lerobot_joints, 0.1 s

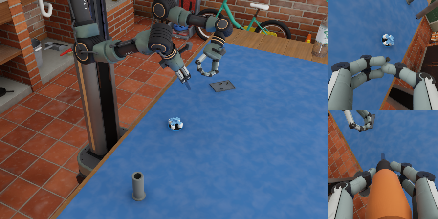R joints 14 11 103 49 -109 48, 481 -159 303, 3 57 -82, 87 -43 -27, 22, tips 0 -19 145, 12 20 146, -12 19 146. L joints 12 -1 79 43 -93 50, 473 67 176, -4 -69 -72, -65 -53 55, 0, tips 0 6 129, 12 -5 131, -12 -6 129. Torso joints 889. Base. Camera 958 -1062 924, -41 68 -61, 85 53 1
{"right_j1.pos": 14.3, "right_j2.pos": 11.0, "right_j3.pos": 102.9, "right_j4.pos": 48.6, "right_j5.pos": -108.7, "right_j6.pos": 48.0, "right_grip.pos": 17, "right_thumb_x.pos": 0.0, "right_thumb_y.pos": -19.3, "right_thumb_z.pos": 144.9, "right_index_x.pos": 11.5, "right_index_y.pos": 20.1, "right_index_z.pos": 146.3, "right_middle_x.pos": -11.5, "right_middle_y.pos": 18.8, "right_middle_z.pos": 146.2, "left_j1.pos": 11.6, "left_j2.pos": -1.1, "left_j3.pos": 79.5, "left_j4.pos": 43.0, "left_j5.pos": -92.7, "left_j6.pos": 50.5, "left_grip.pos": 0, "left_thumb_x.pos": 0.0, "left_thumb_y.pos": 5.7, "left_thumb_z.pos": 129.4, "left_index_x.pos": 11.5, "left_index_y.pos": -4.8, "left_index_z.pos": 130.7, "left_middle_x.pos": -11.5, "left_middle_y.pos": -5.5, "left_middle_z.pos": 129.2, "t1.pos": 888.5, "forward.pos": 0.0, "left.pos": 0.0, "turn_left.pos": 0.0}

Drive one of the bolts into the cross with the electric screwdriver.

{"right_j1.pos": 12.7, "right_j2.pos": 4.1, "right_j3.pos": 104.5, "right_j4.pos": 46.8, "right_j5.pos": -108.0, "right_j6.pos": 48.7, "right_grip.pos": 6, "right_thumb_x.pos": 0.0, "right_thumb_y.pos": 4.5, "right_thumb_z.pos": 133.6, "right_index_x.pos": 11.5, "right_index_y.pos": 0.5, "right_index_z.pos": 138.8, "right_middle_x.pos": -11.5, "right_middle_y.pos": 0.2, "right_middle_z.pos": 139.1, "left_j1.pos": 12.1, "left_j2.pos": -2.3, "left_j3.pos": 77.5, "left_j4.pos": 42.1, "left_j5.pos": -92.3, "left_j6.pos": 48.0, "left_grip.pos": 0, "left_thumb_x.pos": 0.0, "left_thumb_y.pos": 3.8, "left_thumb_z.pos": 127.8, "left_index_x.pos": 11.5, "left_index_y.pos": -1.9, "left_index_z.pos": 129.0, "left_middle_x.pos": -11.5, "left_middle_y.pos": -5.8, "left_middle_z.pos": 129.4, "t1.pos": 888.6, "forward.pos": 0.0, "left.pos": 0.2, "turn_left.pos": 0.0}
